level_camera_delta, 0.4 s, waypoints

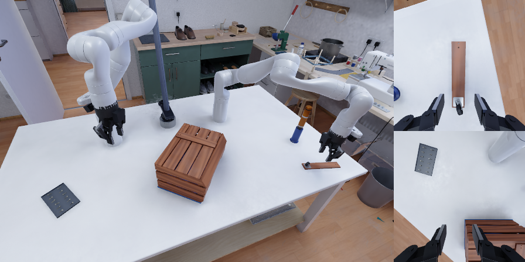R -290 508 573, 0 100 0, 37 0 93, 47. L 644 712 694, 0 100 0, 9 0 -100, 54. Camera 807, 2 64 77, 100 -3 0

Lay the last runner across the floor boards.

R500500500500500500500 L518570505500501500500
